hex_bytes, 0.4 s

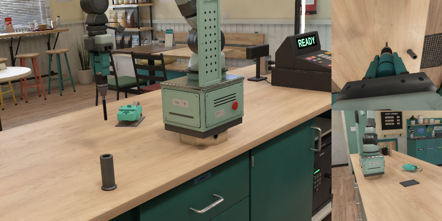R -229 234 1430, 1 100 0, 74 0 -67, 37. Camera 552, -1 26 97, 100 5 0

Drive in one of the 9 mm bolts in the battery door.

B3549C7F780D7EEA97B70
